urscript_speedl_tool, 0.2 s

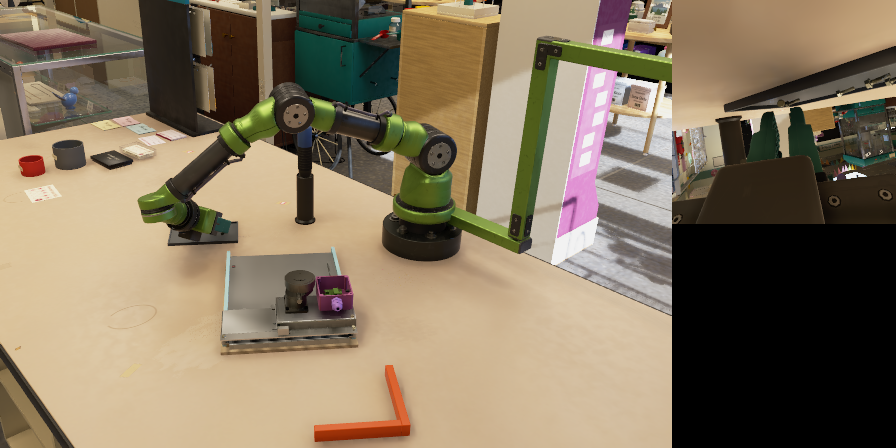R -238 628 1282, 39 53 75, -88 0 47, 13. Camera 658, 1 44 90, 100 -2 0

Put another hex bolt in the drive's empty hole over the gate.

speedl(in_tool([0.018, 0.001, 0.017, 0.00, 0.00, 0.00]), a=5)
rq_move(219)
